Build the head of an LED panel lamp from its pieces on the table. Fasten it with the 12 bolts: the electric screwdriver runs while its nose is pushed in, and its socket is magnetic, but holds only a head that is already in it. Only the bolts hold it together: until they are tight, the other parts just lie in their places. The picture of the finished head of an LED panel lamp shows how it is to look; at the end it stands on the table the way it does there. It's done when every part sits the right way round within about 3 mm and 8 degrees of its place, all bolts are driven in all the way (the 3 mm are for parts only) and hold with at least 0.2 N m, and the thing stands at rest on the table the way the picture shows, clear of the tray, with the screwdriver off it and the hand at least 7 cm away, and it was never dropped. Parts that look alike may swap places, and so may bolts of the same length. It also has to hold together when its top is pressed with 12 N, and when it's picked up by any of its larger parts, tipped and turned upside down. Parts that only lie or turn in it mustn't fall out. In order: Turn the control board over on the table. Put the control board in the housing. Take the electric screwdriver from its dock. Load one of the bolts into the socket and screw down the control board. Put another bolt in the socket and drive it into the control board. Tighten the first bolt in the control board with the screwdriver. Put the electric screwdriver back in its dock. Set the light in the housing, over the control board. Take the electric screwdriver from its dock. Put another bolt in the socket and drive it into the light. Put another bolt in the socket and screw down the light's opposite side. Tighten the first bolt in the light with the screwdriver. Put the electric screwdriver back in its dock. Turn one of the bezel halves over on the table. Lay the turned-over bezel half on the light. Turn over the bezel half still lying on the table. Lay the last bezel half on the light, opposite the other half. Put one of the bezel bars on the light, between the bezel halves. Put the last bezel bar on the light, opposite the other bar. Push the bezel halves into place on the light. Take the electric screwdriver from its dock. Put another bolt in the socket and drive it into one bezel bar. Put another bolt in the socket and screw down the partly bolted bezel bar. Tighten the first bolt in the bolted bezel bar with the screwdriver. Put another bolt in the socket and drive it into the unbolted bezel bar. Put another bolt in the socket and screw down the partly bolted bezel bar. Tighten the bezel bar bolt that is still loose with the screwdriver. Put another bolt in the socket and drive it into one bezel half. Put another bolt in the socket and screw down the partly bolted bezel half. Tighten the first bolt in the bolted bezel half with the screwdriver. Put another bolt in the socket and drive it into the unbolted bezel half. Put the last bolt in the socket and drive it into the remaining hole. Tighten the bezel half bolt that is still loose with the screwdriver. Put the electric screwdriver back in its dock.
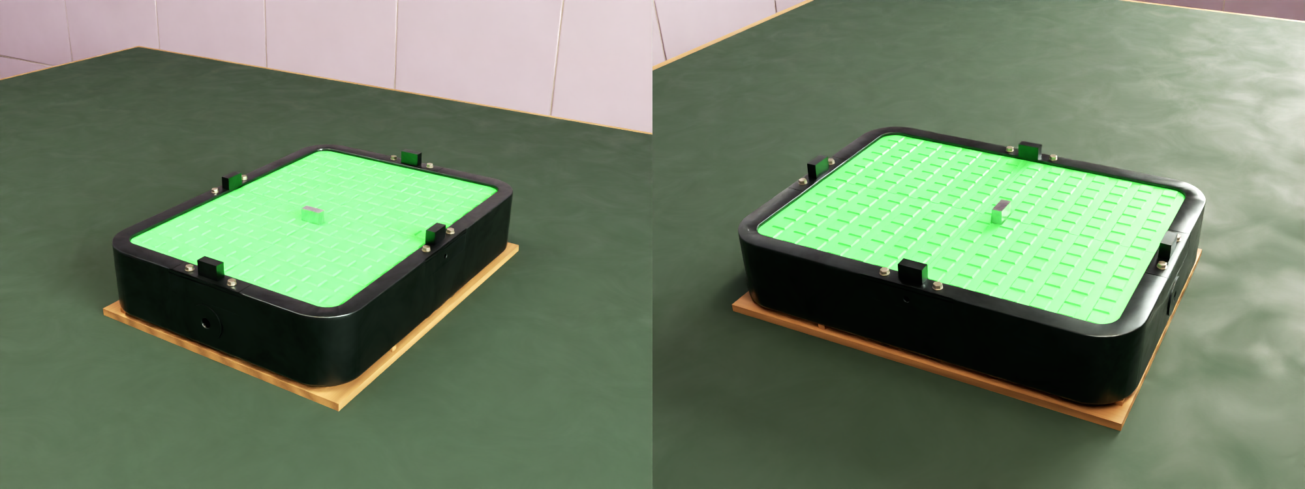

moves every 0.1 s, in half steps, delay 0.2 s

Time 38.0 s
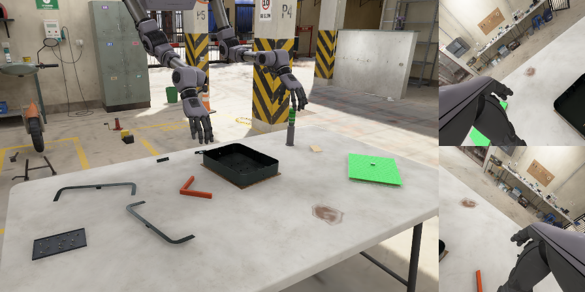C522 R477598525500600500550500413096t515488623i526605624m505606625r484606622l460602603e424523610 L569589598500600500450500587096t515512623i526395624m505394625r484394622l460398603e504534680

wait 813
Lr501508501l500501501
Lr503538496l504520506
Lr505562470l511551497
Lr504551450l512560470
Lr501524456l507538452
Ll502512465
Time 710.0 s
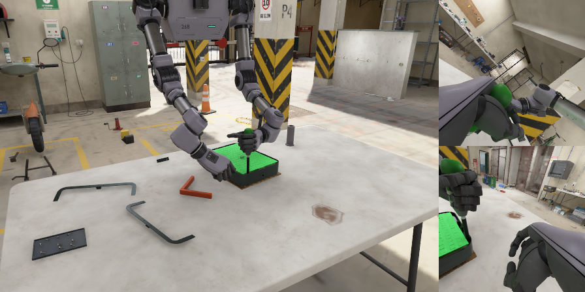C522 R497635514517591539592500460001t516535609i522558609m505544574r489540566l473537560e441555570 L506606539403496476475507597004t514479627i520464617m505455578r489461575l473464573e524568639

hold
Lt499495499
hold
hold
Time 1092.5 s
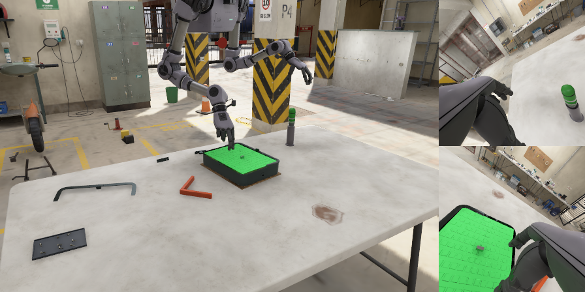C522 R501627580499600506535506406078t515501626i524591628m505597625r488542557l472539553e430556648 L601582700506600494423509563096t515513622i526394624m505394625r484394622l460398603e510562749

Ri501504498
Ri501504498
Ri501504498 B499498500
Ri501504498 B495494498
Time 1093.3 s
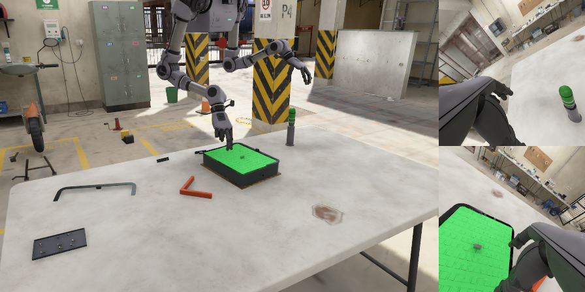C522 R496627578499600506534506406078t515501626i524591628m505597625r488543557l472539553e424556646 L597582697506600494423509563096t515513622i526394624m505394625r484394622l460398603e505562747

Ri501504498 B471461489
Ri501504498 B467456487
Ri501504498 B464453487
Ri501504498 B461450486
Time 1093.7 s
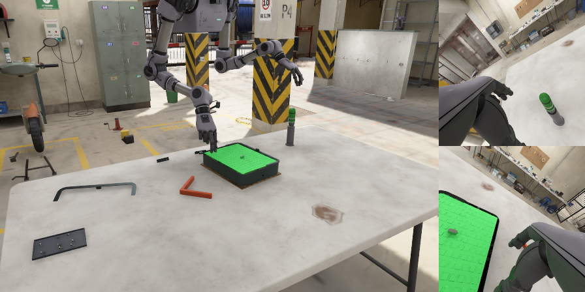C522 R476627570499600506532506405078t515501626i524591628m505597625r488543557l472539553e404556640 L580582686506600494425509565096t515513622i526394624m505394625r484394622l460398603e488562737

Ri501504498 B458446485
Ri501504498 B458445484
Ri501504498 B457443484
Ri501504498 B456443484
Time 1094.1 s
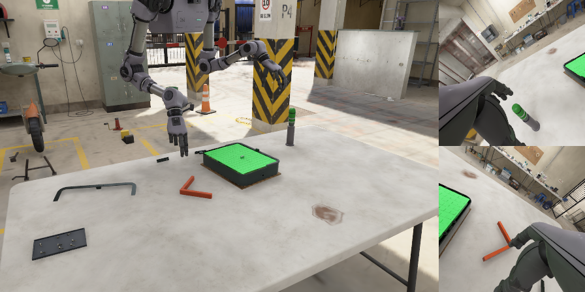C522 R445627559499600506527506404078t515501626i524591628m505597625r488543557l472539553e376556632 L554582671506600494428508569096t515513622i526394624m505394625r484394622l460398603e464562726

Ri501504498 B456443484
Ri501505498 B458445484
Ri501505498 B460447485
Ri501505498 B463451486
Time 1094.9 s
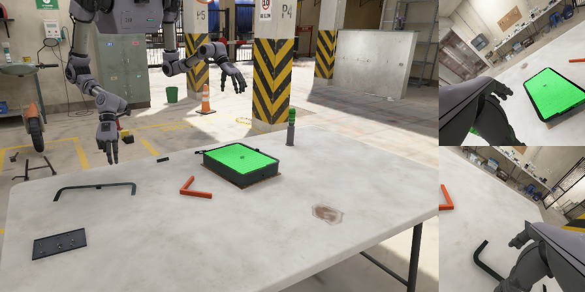C522 R382627542500600506519506402078t515501626i524591628m505597625r488543557l472539553e321556620 L500582644505600493434508575096t515513622i526394624m505394625r484394622l460398603e417562707

Ri501504498 B483478494
Ri501504498 B489485496
Ri501504498 B494491497
Ri501504498
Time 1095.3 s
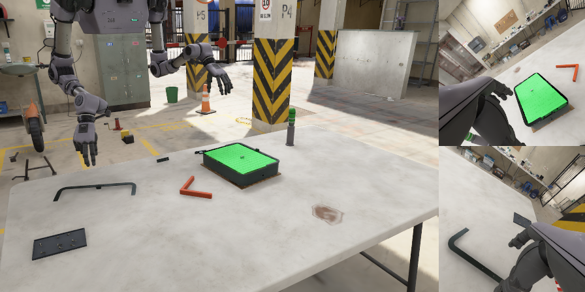C522 R365627538500600506517506402078t515501626i524591628m505597625r488543557l472539553e308556619 L486582637505600493436509576096t515513622i526394624m505394625r484394622l460398603e405562703

Ri501504498
Ri501505498
Ri501505498
Ri501504498
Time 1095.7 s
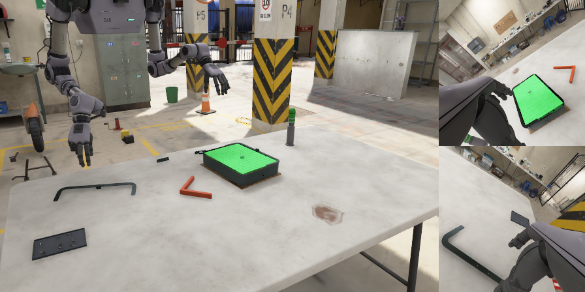C522 R364627538500600506516506402078t515501626i524590628m505597625r488543557l472539553e307556618 L485582637505600493436509576096t515513622i526394624m505394625r484394622l460398603e405562702

Ri501504498
Ri501504498
Ri501504498
Ri501504498
Ri501504498
Ri501505498
Ri501505498
Ri501504498
R500510500i501504498
R500522500i501504498
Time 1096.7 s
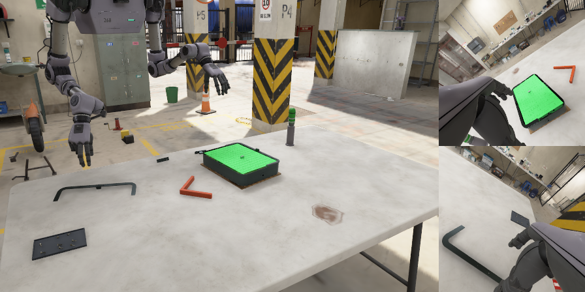C522 R363627538500600506516506402078t515501626i524591628m505597625r488543557l472539553e307556618 L484582637505600493436509576096t515513622i526394624m505394625r484394622l460398603e405562702

R500542500i501504498
R500562500i501504498
R500576500i501504498
R498582501i501505498
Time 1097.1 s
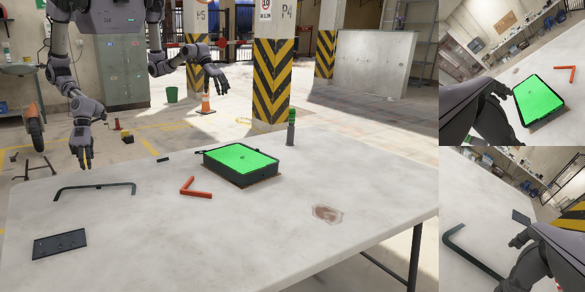C522 R363633538500600506516506402078t515501626i524591628m505597625r488543557l472539553e309558617 L484582637505600493436509576096t515513622i526394624m505394625r484394622l460398603e405562702

R498572501i501505498
R498554501i501504498
R500530500i501504498
Ri501504498
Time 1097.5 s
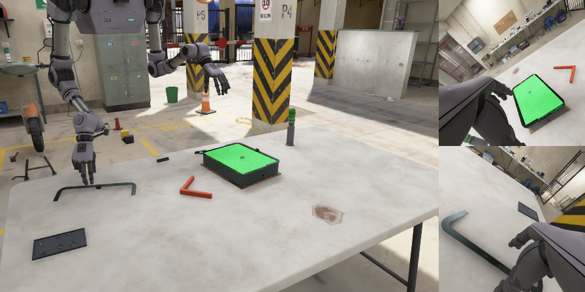C522 R363649538500600506516506402078t515501626i524591628m505597625r488543557l472539553e314560613 L484582637505600493436509576096t515513622i526394624m505394625r484394622l460398603e405562702

Ri501504498
Ri501504498
R498500500i501504498
Ri501505498
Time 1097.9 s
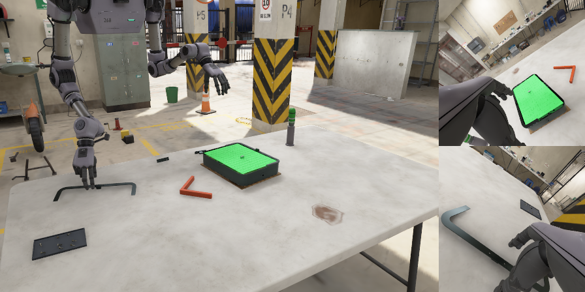C522 R363652538500600506516506402078t515501626i524590628m505597625r488543557l472539553e314560612 L484582637505600493436509576096t515513622i526394624m505394625r484394622l460398603e405562702

Ri501505498
Ri501504498
Ri501504498
Ri501504498
Ri501504498
Ri501504498
Ri501504498
Ri501505498
Ri501505498
Ri501504498
Ri501504498
Ri501504498
Rt500499500i501507498r500499501
Rt500495499i501509498m500503500r500498504l500499502
Rt500490498i501513497m500507500r500498507l500499505
Rt500489497i501512497m500508500r500498507
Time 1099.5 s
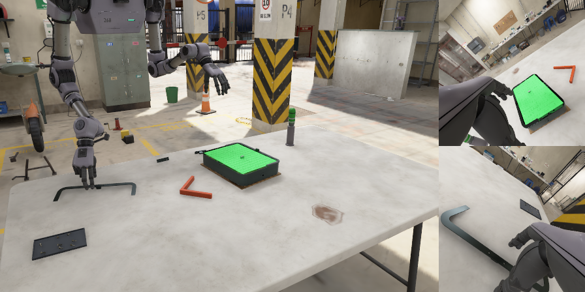C522 R363652538500600506516506402082t515499626i525594628m505598625r488541559l473539553e314560612 L484582637505600493436509576096t515513622i526394624m505394625r484394622l460398603e405562702

Rt500492498m500506500l500499504
Rr500500502l500499503
hold
hold
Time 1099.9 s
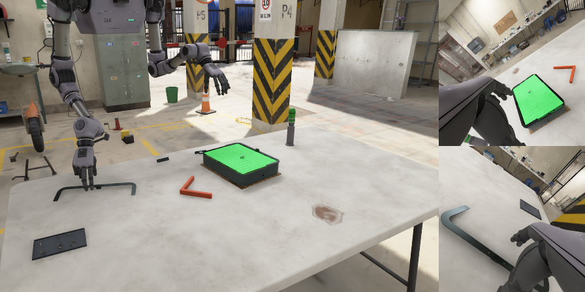C522 R363652538500600506516506402096t515488623i526605624m505606626r489540566l473538559e314560612 L484582637505600493436509576096t515513622i526394624m505394625r484394622l460398603e405562702

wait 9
Rt500502501i499495501m500498500
Rt500505501i499491501m500494499
Rt500509502i499490501m500491500
Rt500511501i499490500m500490500
Rt500511500i499490500m500490500
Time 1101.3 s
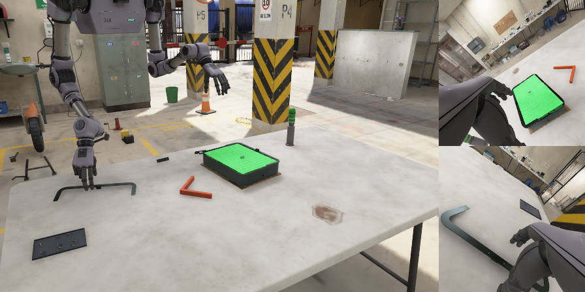C522 R363652538500600506516506402091t515492624i525596626m505600625r489540566l473537560e314560612 L484582637505600493436509576096t515513622i526394624m505394625r484394622l460398603e405562702

Ri499490500m500489500
Ri499490500m500489500
Rt500502499i499490500m500489500
Rt500505500i499490500m500489500
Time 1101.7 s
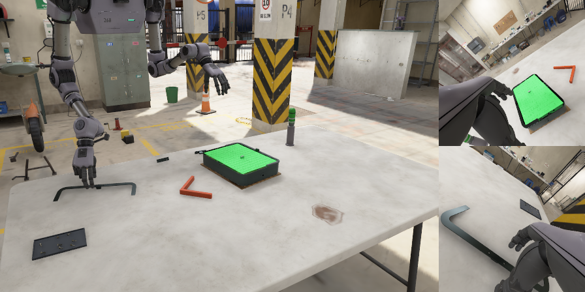C522 R363652538500600506516506402066t515504625i524583626m505586625r489540566l473537560e314560612 L484582637505600493436509576096t515513622i526394624m505394625r484394622l460398603e405562702

Rt500509500i499489500m500490500
Rt500510500i499494500m500490500
Rt500511500i499494500m500495500
Rt500511500m500495500
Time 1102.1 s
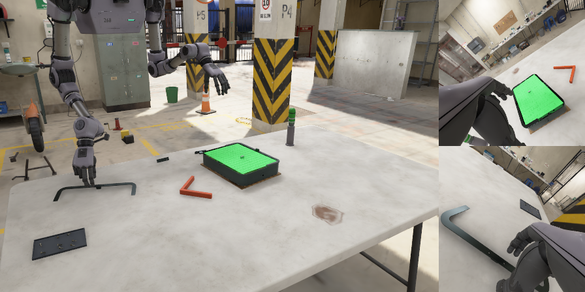C522 R363652538500600506516506402044t515512625i523570626m505573625r489540566l473537560e314560612 L484582637505600493436509576096t515513622i526394624m505394625r484394622l460398603e405562702

Rt500511500m500496500
Rt500502499i500497499
Rt500505499i500496499m500495499r500500498l500500498
Rt500505499i500496499r500500497l500500497
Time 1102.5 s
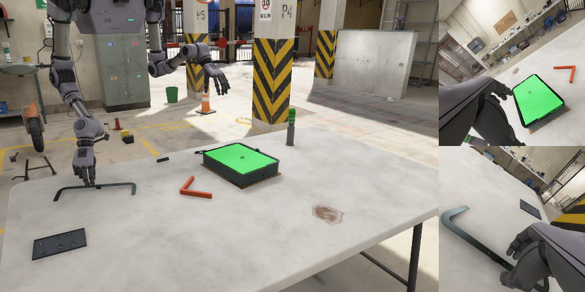C522 R363652538500600506516506402028t515524624i522566625m505567625r489540566l473537560e314560612 L484582637505600493436509576096t515513622i526394624m505394625r484394622l460398603e405562702

Rt500505499m500497499r500500497
Rr500500497l500500498
Rt500499501i500503501m500503501r500500503l500500502
Ri500504501l500500503
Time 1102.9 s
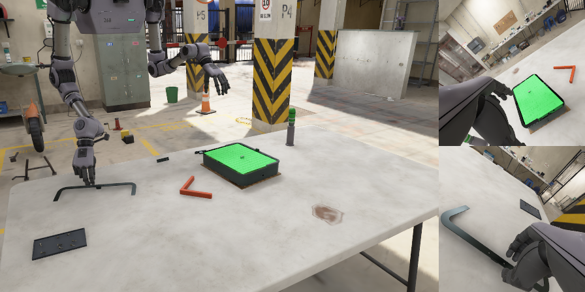C522 R363652538500600506516506402019t515529623i522563625m505563624r489540562l473537557e314560612 L484582637505600493436509576096t515513622i526394624m505394625r484394622l460398603e405562702

hold
Ri500501500
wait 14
R500502500
R499508498
R497514497
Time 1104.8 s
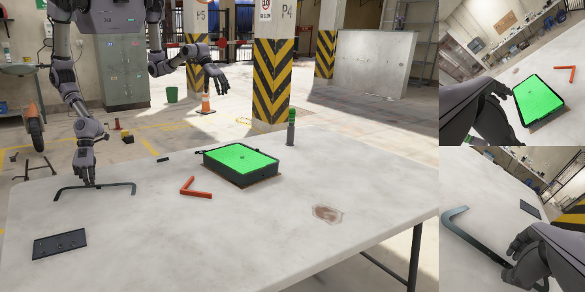C522 R363652538500600506516506402025t515527624i522566625m505566625r489540566l473537560e314560612 L484582637505600493436509576096t515513622i526394624m505394625r484394622l460398603e405562702

R494520499
R494522499
R496522499
R500516500
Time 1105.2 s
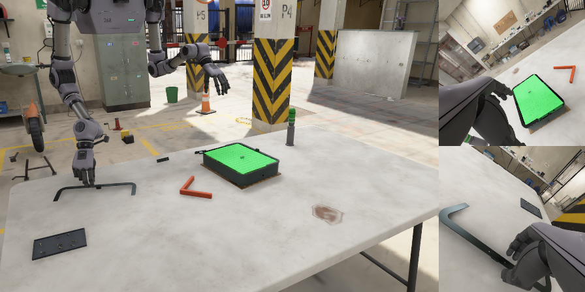C522 R362655538500600506516506402025t515527624i522566625m505566625r489540566l473537560e315560610 L484582637505600493436509576096t515513622i526394624m505394625r484394622l460398603e405562702

hold
hold
hold
hold
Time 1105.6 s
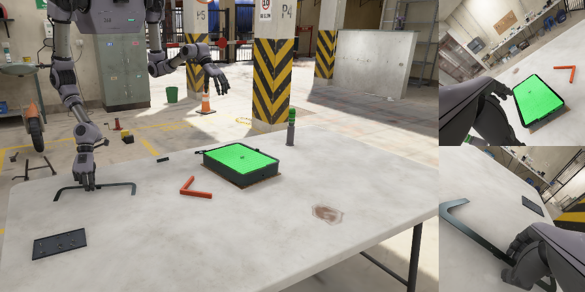C522 R362658538500600506516506402024t515527624i522566625m505566625r489540566l473537560e316561610 L484582637505600493436509576096t515513622i526394624m505394625r484394622l460398603e405562702

hold
hold
hold
R500502500
hold
R500502500
hold
hold
Ri500501500
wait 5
Ri500502501
Rt500503500i500499500m500498500
Rt500502500i500501500m500499500
Rt500508498i500497499m500496499r500500499l500500499
Rt501515495i499493498m500493497r500500497l500500497
Rt502521493i499489497m500490496
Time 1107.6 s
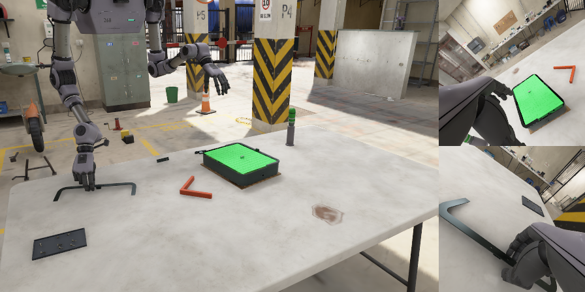C522 R362658537500600506516505401021t515529624i522566625m505565625r489540566l473537560e316561609 L484582636505600493436509576096t515513622i526394624m505394625r484394622l460398603e405562702

Rr500500497l500500497
Ri500494499r500500497l500500498
R500500500t500506498i500495499m500497500l500500498
Ri500494499m500497500r500500497l500500498
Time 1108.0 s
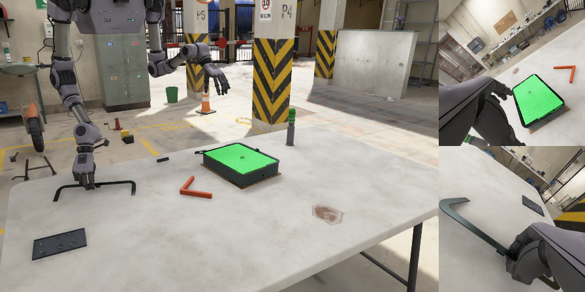C522 R362658538500600506516506402000t517547619i521558623m505555621r489540562l473538556e316561609 L484582637505600493436509576096t515513622i526394624m505394625r484394622l460398603e405562702

Rt501507497i499493498m500496499l500501498
Rt501508497m500496499r500501497l500501498
Ri499493498l500501498
Rt501509497i499492498r500501498
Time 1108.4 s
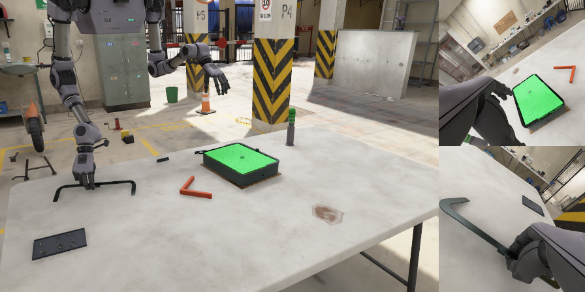C522 R362658538500600506516506402000t516547619i521557624m505553622r489540559l473538553e316561609 L484582637505600493436509576096t515513622i526394624m505394625r484394622l460398603e405562702

Rm500496499r500501499l500501499
Ri499491497r500501499
Rt501510496m500495498r500501499l500501499
Rt501511496i499491497r500501499
hold
Ri499490496m500495498
Rt502512495
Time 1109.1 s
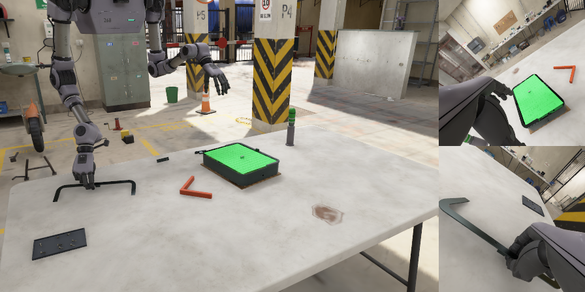C522 R362658538500600506516506401000t516548621i521556625m505551623r488543555l472540551e316561609 L484582637505600493436509576096t515513622i526394624m505394625r484394622l460398603e405562702

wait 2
R500498500i499489496
R500496500
R499490498504500501500
R499482496512500503500m500495497
R500474492519502505500
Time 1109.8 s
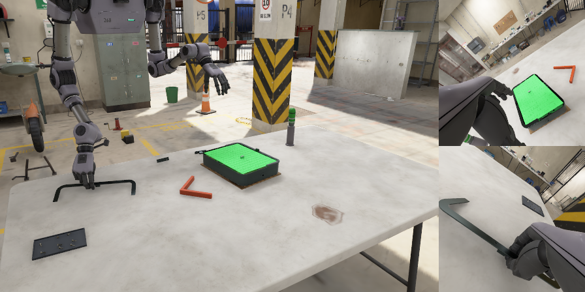C522 R362658538500600506516506402000t516548621i521556625m505551623r488543555l472540551e316561610 L484582637505600493436509576096t515513622i526394624m505394625r484394622l460398603e405562702

R502470490527500507500
R502466490535500507500
R505462489537500507500
R505462487535498507500
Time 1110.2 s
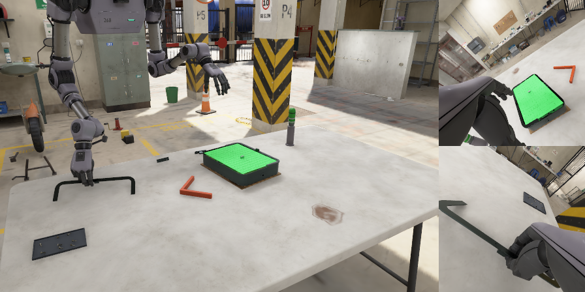C522 R362652537497597522515522404000t516548621i521556625m505551623r488543555l472540551e315561605 L484582637505600493436509576096t515513622i526394624m505394625r484394622l460398603e405562703

R503468486534498506500
R503478478526500504500
R504490468514500503500
R506500460
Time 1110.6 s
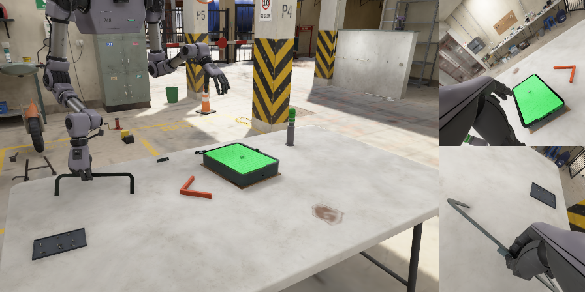C522 R362645535493589545515546412000t516548621i521556625m505551623r488543555l472540551e315561594 L484582637505600493436509576096t515513622i526394624m505394625r484394622l460398603e405562703

R506508458496500499500
R507510456488500497500
R506510458482500498500m500495498
R508508459478500497500
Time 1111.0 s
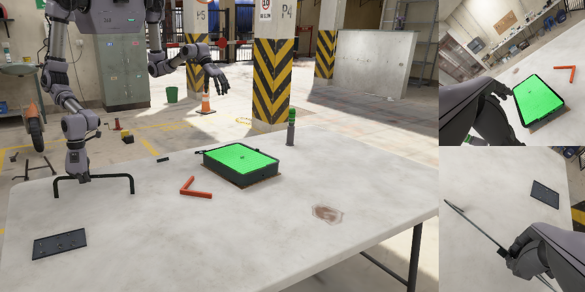C522 R363645527493588547515547413000t516548621i521556625m505551623r488543555l472540551e318561587 L484582636505600493436509576096t515513622i526394624m505394625r484394622l460398603e405562702

R500498510504500501500
Rt502512494m500494497
hold
hold
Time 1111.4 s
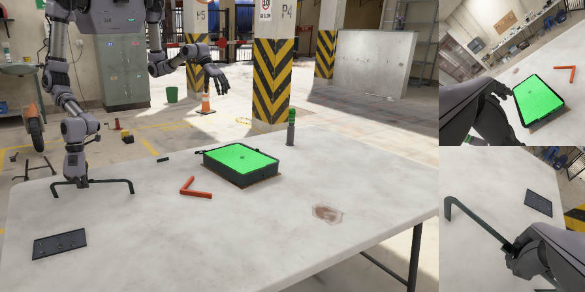C522 R364646524493590543515544411000t516548621i521556625m505551623r488543555l472540551e319561587 L484582636505600493436509576096t515513622i526394624m505394625r484394622l460398603e405562702

hold
hold
hold
R502502492496500499500
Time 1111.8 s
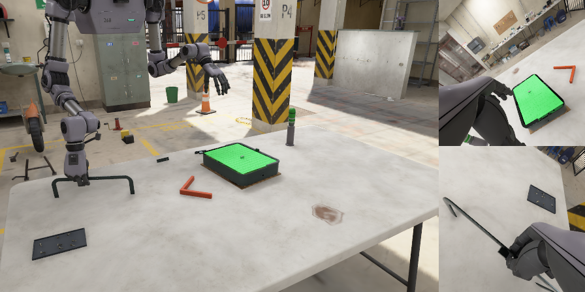C522 R364646525493590544515544412000t516548621i521556625m505550623r488543555l472540551e319561587 L484582637505600493436509576096t515513622i526394624m505394625r484394622l460398603e405562702

R508506469483500496500
R513512448472502495500
R509510453474502496500
R506506468483500496500
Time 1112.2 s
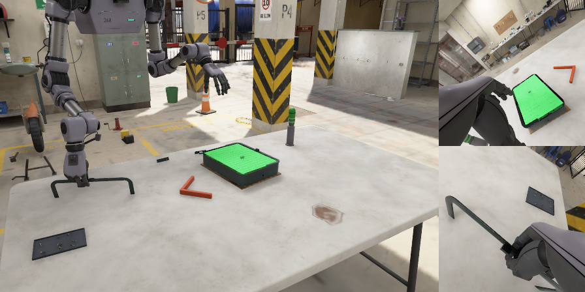C522 R365647520495593537516537408000t516548621i521556625m505550623r488543555l472540551e321561586 L484582637505600493436509576096t515513622i526394624m505394625r484394622l460398603e405562702

R499502487490500498500
R499500496
hold
hold
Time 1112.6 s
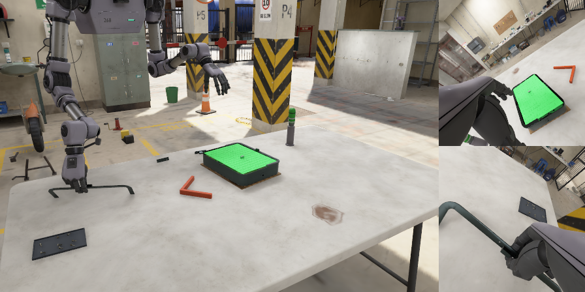C522 R366648514497596526516526405000t516548621i521556625m505550623r488543555l472540551e321561586 L484582637505600493436509576096t515513622i526394624m505394625r484394622l460398603e405562702

R500500500
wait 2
R500502498
R501506496496500499500
R501508494494500499500
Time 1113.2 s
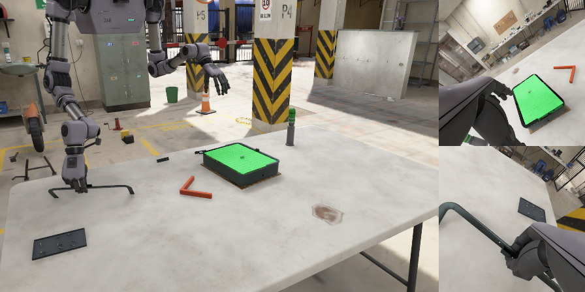C522 R366648514497597526516526405000t516548621i521556625m505550623r488543555l472540551e322561586 L484582637505600493436509576096t515513622i526394624m505394625r484394622l460398603e405562702

R499510496494500501500
R501510496492500500500
R501510496492500498500
R501510496494500499500
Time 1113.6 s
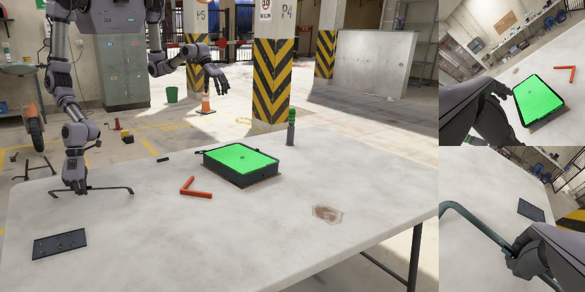C522 R366650512497598521516521404000t516548621i521556625m505550623r488543555l472540551e323562587 L484582636505600493436509576096t515513622i526394624m505394625r484394622l460398603e405562702

R501510494494500499500
R501510494492500498500
R501510496492500498500
R501510496492500498500
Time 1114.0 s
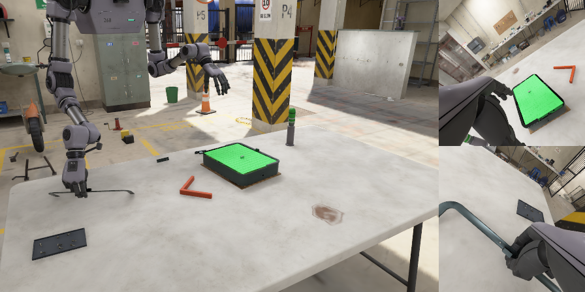C522 R366653511498599517516517403000t516548621i521556625m505550623r488543555l472540551e324562587 L484582636505600493436509576096t515513622i526394624m505394625r484394622l460398603e405562702

R501510494492500498500
R499510494492500500500
R499510496494500501500
R500510498494500499500
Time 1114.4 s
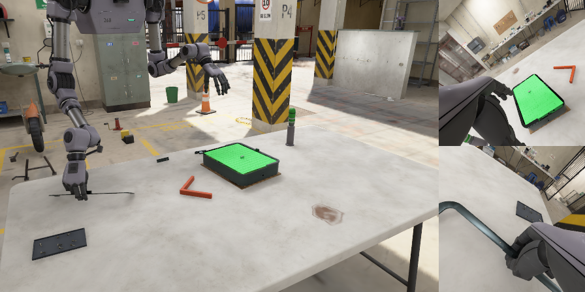C522 R366655510499599511516511402000t516548621i521556625m505550623r488543555l472540551e325562587 L484582637505600493436509576096t515513622i526394624m505394625r484394622l460398603e405562702

R501508496494500499500
R501508496494500499500
R500508498494500499500
hold
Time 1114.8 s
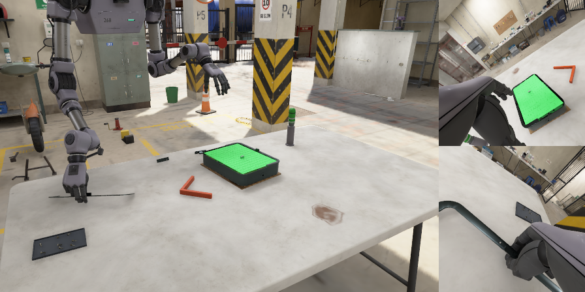C522 R366657509499600507516507402000t516548621i521556625m505550623r488543555l472540551e326562587 L484582637505600493436509576096t515513622i526394624m505394625r484394622l460398603e405562702

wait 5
Rt501511495m500495497
Rt501505498i499493498m500499499r500499503l500499503
Rt500494502i500499500m500505502r500499506l501498506
Rt499487503i500503500m500508502r500498509l500499506
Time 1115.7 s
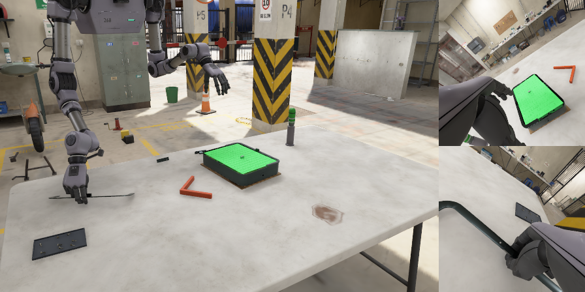C522 R366657509500600506516505401000t516548621i521556625m505550623r488543556l472540551e327562587 L484582637505600493436509576096t515513622i526394624m505394625r484394622l460398603e405562702

Ri500503500m500507502r500498507l500499505
Ri500503500l500499503
Rt500496500i500502500m500502500r500500502
Rt500497500i500503500m500503500r500500501l500500501
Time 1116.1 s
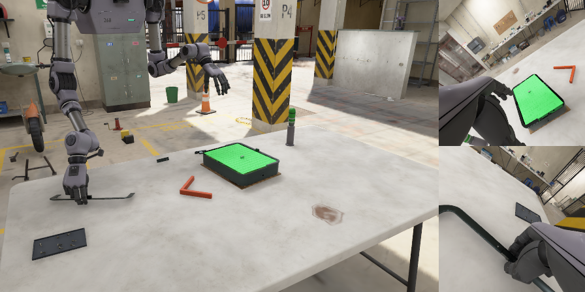C522 R366657509500600506516505401007t515536624i521559625m505558625r489540565l473538558e327562587 L484582637505600493436509576096t515513622i526394624m505394625r484394622l460398603e405562702

hold
hold
Rt500497500i500502500m500503500
hold
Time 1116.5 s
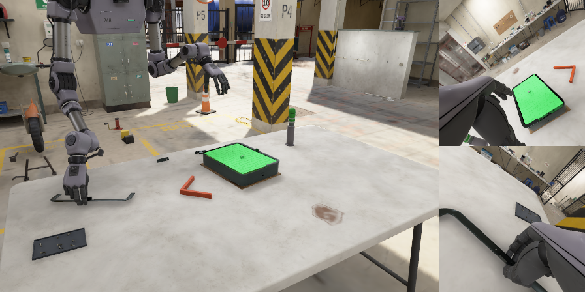C522 R366657509500600505516505401014t515533624i522562625m505561625r489540566l473538559e327562587 L484582637505600493436509576096t515513622i526394624m505394625r484394622l460398603e405562702

Ri500502500
Rt500497500i500503500m500503500
hold
hold
